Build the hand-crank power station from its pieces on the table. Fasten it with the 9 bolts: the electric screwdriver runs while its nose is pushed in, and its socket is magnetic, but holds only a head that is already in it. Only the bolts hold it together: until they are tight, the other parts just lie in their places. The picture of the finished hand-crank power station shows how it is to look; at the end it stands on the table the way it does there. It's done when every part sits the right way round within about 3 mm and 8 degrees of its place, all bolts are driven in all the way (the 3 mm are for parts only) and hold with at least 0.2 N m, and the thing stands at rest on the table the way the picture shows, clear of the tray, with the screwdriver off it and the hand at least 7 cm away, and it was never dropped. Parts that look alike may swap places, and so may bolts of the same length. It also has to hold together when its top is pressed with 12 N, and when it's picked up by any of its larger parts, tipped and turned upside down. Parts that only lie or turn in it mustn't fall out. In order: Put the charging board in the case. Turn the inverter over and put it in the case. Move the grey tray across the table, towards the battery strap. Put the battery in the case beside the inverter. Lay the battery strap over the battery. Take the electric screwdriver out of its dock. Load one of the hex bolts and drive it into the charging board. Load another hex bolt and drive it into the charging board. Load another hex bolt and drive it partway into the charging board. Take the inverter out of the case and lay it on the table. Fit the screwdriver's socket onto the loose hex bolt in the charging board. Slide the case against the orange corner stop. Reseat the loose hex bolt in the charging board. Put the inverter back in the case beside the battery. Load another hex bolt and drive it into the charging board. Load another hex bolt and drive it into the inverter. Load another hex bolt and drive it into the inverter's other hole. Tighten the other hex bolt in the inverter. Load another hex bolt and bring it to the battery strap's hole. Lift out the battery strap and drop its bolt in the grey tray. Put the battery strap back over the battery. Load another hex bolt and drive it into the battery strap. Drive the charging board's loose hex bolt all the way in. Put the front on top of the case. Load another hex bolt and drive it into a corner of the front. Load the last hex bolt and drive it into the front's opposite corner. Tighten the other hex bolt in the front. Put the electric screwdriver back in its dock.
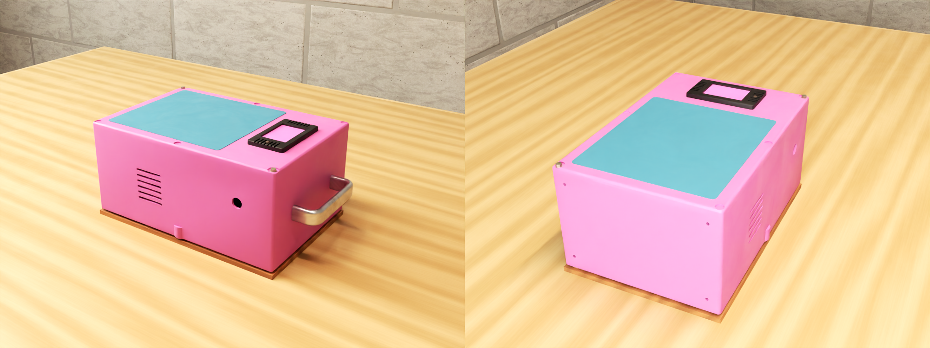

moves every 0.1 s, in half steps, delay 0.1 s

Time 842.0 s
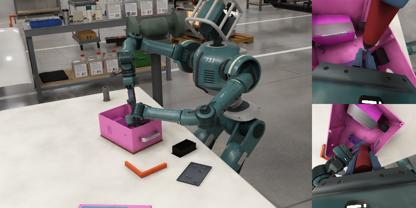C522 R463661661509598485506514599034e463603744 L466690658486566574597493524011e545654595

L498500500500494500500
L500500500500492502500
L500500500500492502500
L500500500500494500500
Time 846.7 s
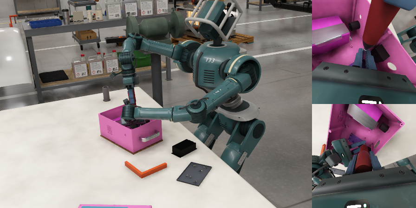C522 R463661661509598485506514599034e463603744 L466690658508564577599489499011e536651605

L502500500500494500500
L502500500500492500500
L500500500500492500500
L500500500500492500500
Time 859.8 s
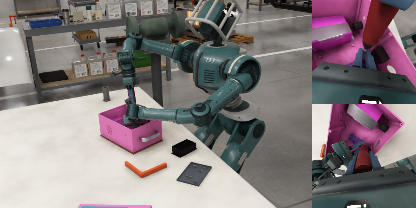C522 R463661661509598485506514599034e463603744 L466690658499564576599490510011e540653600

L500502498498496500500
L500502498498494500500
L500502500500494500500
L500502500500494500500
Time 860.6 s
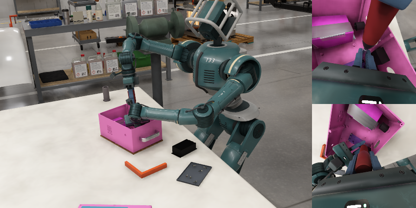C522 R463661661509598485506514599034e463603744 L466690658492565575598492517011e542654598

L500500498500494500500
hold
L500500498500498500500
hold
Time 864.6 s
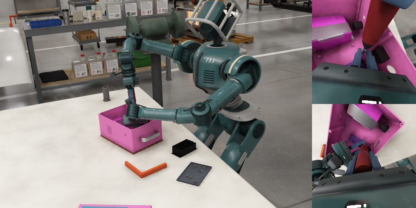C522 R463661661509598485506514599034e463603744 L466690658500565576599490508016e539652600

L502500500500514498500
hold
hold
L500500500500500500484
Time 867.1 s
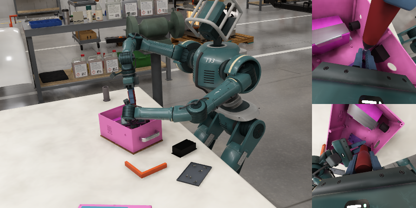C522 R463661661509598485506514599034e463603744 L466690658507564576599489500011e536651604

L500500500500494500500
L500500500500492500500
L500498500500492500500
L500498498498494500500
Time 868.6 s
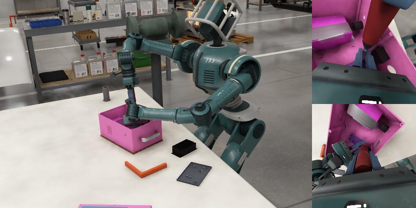C522 R463661661509598485506514599034e463603744 L466690658498565576599491511010e540653600

L500500498500494500500
L500500498498494500500
L500500498498494500500
L500500500500494500500
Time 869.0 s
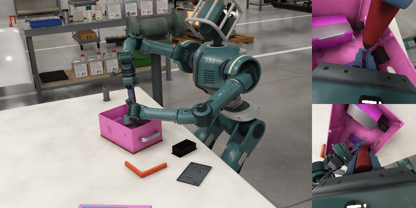C522 R463661661509598485506514599034e463603744 L466690658495565576599491514010e541653598

L500500500500494500500
L500500500500494500500
L500500500500494500500
L500500500498494500500
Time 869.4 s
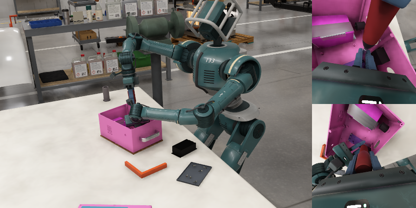C522 R463661661509598485506514599034e463603744 L466690658491565575598492519010e543653597

hold
hold
hold
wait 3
L500500500500498500500
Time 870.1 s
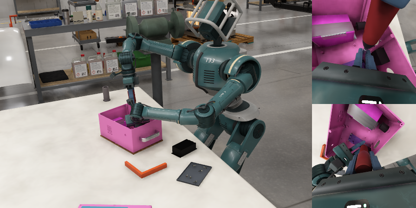C522 R463661661509598485506514599034e463603744 L466690658489566575598492521010e543653596

L500500500500496500500
L500500500500494500500
L500500500500494500500
L500500500500494500500
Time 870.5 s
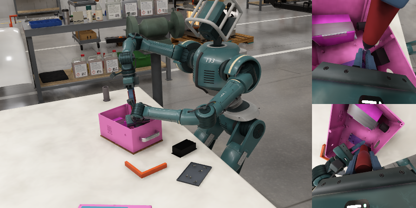C522 R463661661509598485506514599034e463603744 L466690658487566574597493524011e544654595

L500500500500494500500
L500500500500494500500
L500500500500494500500
L500500500500494500500
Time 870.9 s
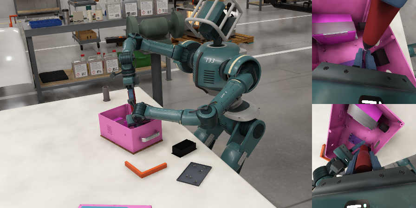C522 R463661661509598485506514599034e463603744 L465690658483566573596493528011e545654594

L500500498500494502500
hold
L500500498500498500500
hold
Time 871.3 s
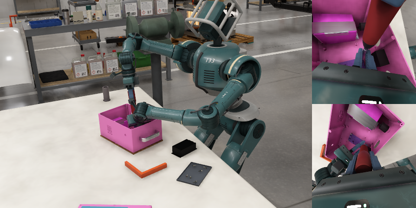C522 R463661661509598485506514599034e463603744 L465690658480566572595494531011e547654593

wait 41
L500500500500500500514
L500500500500500500507
hold
hold
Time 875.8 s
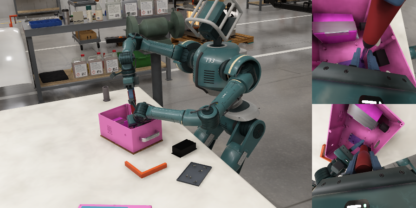C522 R463661661509598485506514599034e463603744 L465690658480566572595494531023e547654593

hold
L500500500500506498500
L502500500502514498500
L500500500502518498500
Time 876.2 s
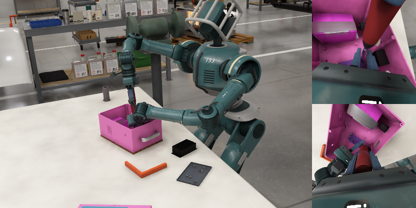C522 R463661661509598485506514599034e463603744 L466690658482566573595494530018e546654593

L502500500502518496500
L502500502502518496500
L502500502502520498500
L500500500502518498500
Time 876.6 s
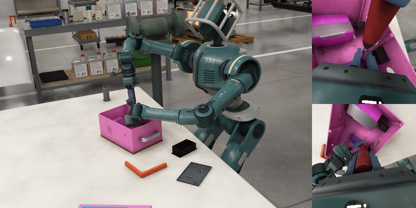C522 R463661661509598485506514599034e463603744 L466690658493565576598491517018e542653597

L500500500500514498500
L500498498500508498500
L500492494500502500500
L500488490500498500500
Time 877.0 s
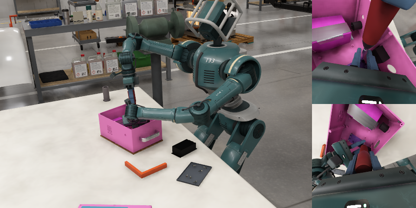C522 R463661661509598485506514599034e463603744 L466690658502565576599490506018e538652601

L502486490
L502484488
L503480486
L501476486
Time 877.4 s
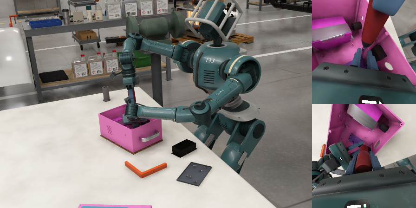C522 R463661661509598485506514599034e463603744 L466687656501565576599490507018e539651599

L501474486
L501468482
L499464476
L501460474
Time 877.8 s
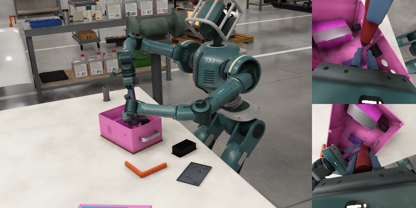C522 R463661661509598485506514599034e463603744 L466681653501565576599490507018e540648598

L501460474
L503456472
L503454468
L503452466
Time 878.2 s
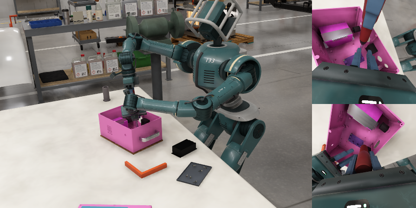C522 R463661661509598485506514599034e463603744 L467673647501565576599490507018e540644595

L503452468
L501456470
L501464476
L501478484
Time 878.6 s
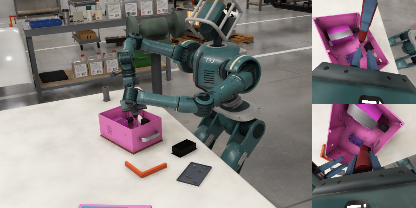C522 R463661661509598485506514599034e463603744 L467663640501565576599490507018e541638593

L500490494
hold
hold
L500502500
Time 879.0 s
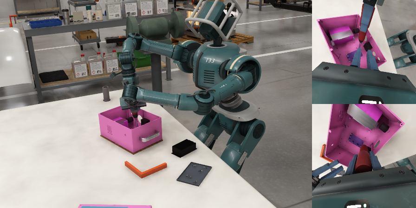C522 R463661661509598485506514599034e463603744 L467659638501564576599490507018e541637593

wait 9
R500498500
R500496500
R500492502
R498486502e502488500
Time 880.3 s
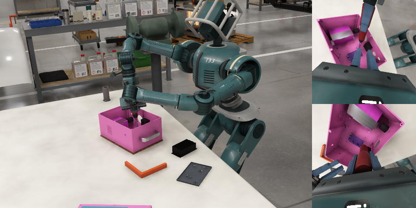C522 R463661661509598485506514599034e463603744 L467660638501564576599490507018e541637593

R498476504
R500470504 L500500500
R496454506
R494434510
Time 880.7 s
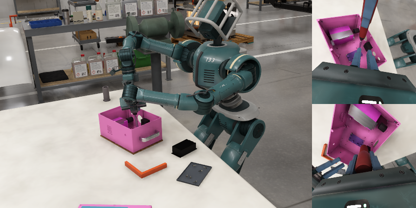C522 R462656662509599485506514599034e464600745 L467660638501565576599490507018e541636593

R491414514
R491404518
R487410528
R482430541502500500500
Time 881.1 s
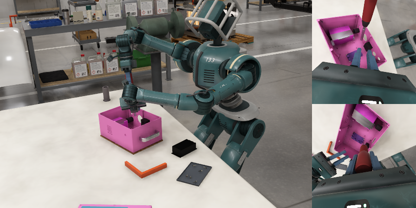C522 R460638665509598485506514599034e466595747 L467660638501564576599490507018e541636593

R476454563504500502500
R471474579506500504500e512494556
R471486589506500504500
R471488591506500504500
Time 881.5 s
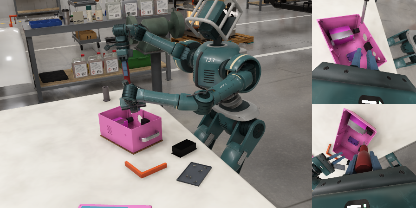C522 R455630679507599488506512599034e468592755 L467660638501564576599490507018e541637593

R469492591508500504500
R469494589508500506500
R469494589508500504500
R469492591506500504500
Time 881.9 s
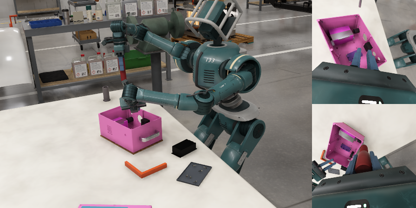C522 R449629698503600493505507600034e471595769 L467660638501564576599490507018e541637593

R471492593506500504500e520514555
R473492589508500506500
R475490585508500504500
R477490573506500504500
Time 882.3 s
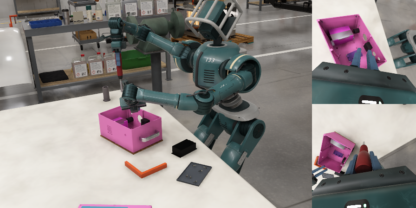C522 R442627717500600497505503600034e474598780 L467660638501564576599490507018e541637593

R482492555
R489494534502500502500
R495496516
hold
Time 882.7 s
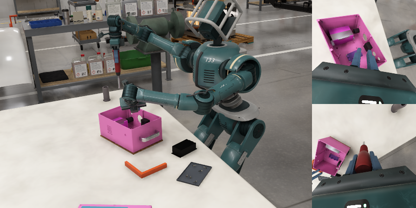C522 R439626728498600500505500600034e477601786 L467660638501565576599490507018e541637593

hold
hold
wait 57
L500500498498502502505
L500502494494506506500
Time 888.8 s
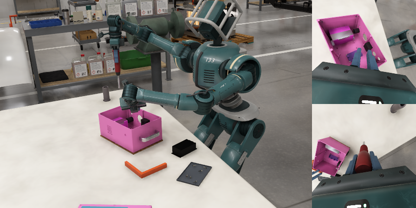C522 R439626728498600500505500600034e477602786 L467660638501565576599490507018e541637593

L503504486485512513500
L503508476475520521497
L503510468465530527500
L501510462459536529500
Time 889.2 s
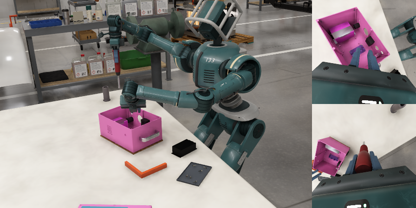C522 R439626728498600500505500600034e477602786 L468661634501574567600502496020e541634592

L502512458455542528500
L502514456455544524500
L502516456455546522500
L502516458455546518500
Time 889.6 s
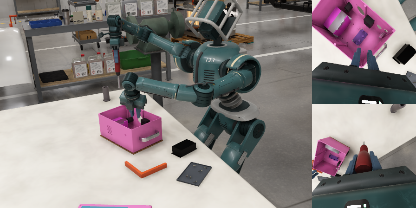C522 R439626728498600500505500600034e477602786 L468664626501592539592514463020e540628592

L502512458455546514500
L501510462460542509500
L501508468468536505500
L501506478478526503500
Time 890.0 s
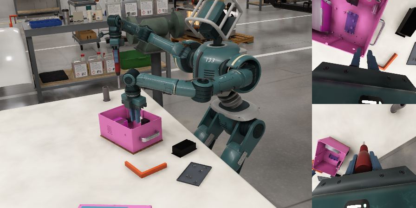C522 R439626728498600500505500600034e477602786 L468666617501600509574506433020e540623593

L501504486486514501500
hold
hold
hold
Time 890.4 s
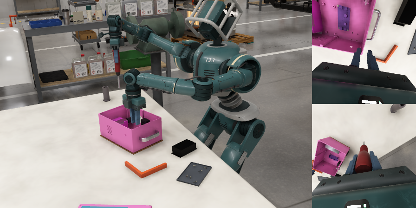C522 R439626728498600500505500600034e477602786 L468667615500600501567500426020e540622593

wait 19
L500506500
L500510502
L500512502
L500512502
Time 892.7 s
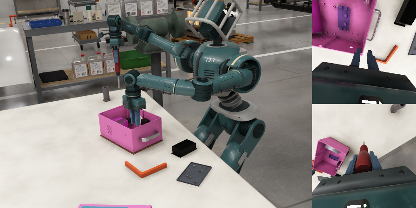C522 R439626728498600500505500600034e477602786 L468668615500600501567500426020e540623593

L500512500
L502510500
L502510500
L500512500
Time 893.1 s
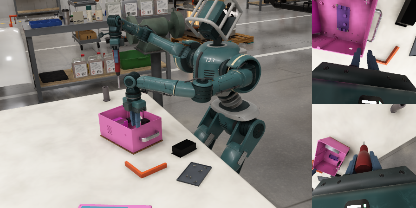C522 R439626728498600500505500600034e477602786 L469671615500600501567500426020e540624593

L498512500
L500512500
L500510500
L502512498
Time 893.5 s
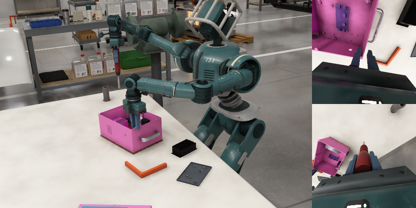C522 R439626728498600500505500600034e477602786 L468673615500600501567500426020e540625593

L502512500
L500512500
L500510500
L500512500
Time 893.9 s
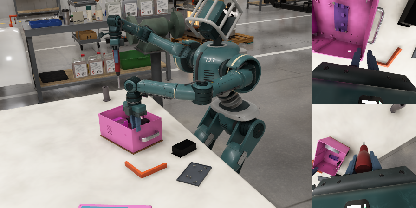C522 R439626728498600500505500600034e477602786 L468676615500600501567500426020e540626593

L500512498
L498512500
L500510500
L500506502
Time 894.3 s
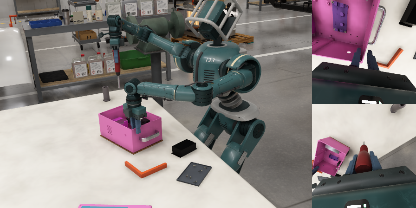C522 R439626728498600500505500600034e477602786 L468678615500600501567500426020e540627593

L500502500
hold
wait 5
L500500500500502500480
hold
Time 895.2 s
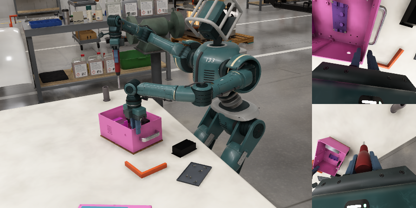C522 R439626728498600500505500600034e477602786 L468679615500600501567500426020e540628593

hold
hold
hold
L500500500500500500500
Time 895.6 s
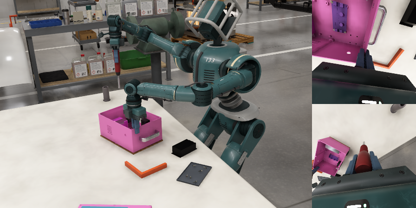C522 R439626728498600500505500600034e477602786 L468679615500600501567501426003e540628593

hold
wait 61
L500500496
L500500492
L501502484500502500500
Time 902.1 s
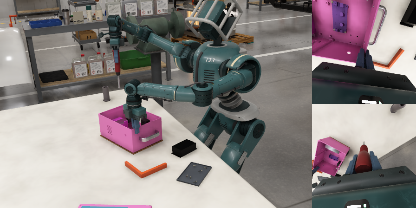C522 R439626728498600500505500600034e477602786 L468679615500600501567501426003e540628593

L501502472
L503502464498502500500
L504502458496502500500
L504502458496502500500
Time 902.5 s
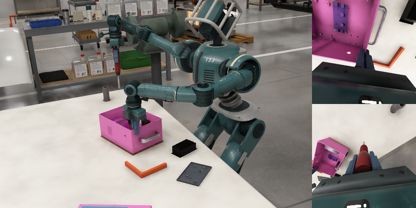C522 R439626728498600500505500600034e477602786 L468679612499600503566502424003e541628592

L506502458
L506502458496500500500
L506502458496500500500
L506500458496500500500
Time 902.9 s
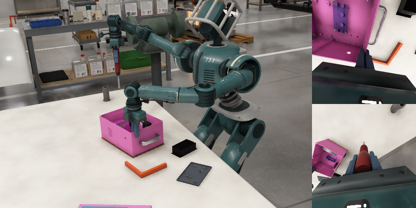C522 R439626728498600500505500600034e477602786 L469679606500600502564502423003e542628590

L506500458496500500500
L506500458496500500500
L505500460496500500500
L505500462498500500500
